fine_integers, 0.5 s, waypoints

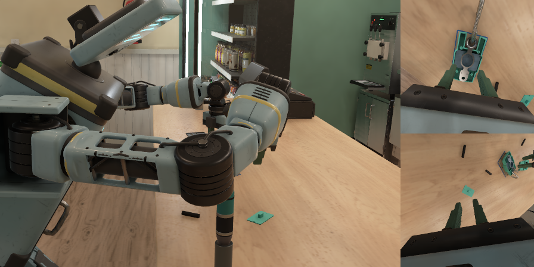R 547 -38 240, 0 51 -86, -1 86 51, 26. L 516 462 116, 1 2 -100, 61 -79 -1, 50. Base. Camera 300 -1099 578, 9 96 -26, 100 -9 2
54715,-3771,24003,144,-30270,-8354,2645,51590,46176,11567,-29622,-10036,-194,5025,0,0,0

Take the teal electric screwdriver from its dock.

54721,-3770,24001,157,-30271,-8354,2645,51564,46133,11764,-29626,-10023,-185,5025,0,347,0
